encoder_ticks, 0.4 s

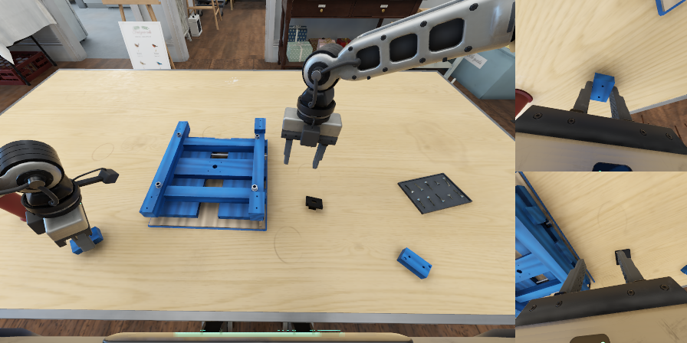R joints 112 24 -127 97 -64 62 69, 430 -104 96, -10 3 -99, -19 -98 -1, 58. L joints 95 83 -121 127 -107 84 -2, 266 372 30, -16 20 -97, -77 -64 0, 32. Torso joints 351. Base. Head 0 52. Camera 115 0 457, 61 0 -79, 0 -100 0
3319,2316,599,3148,1320,2758,2836,58,3127,2990,673,3498,831,3005,2021,32,351,0,0,2048,2049,2640

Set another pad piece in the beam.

3273,2430,608,3281,1220,2754,2927,58,3139,2996,684,3508,844,3027,2019,0,351,0,0,2048,2049,2640
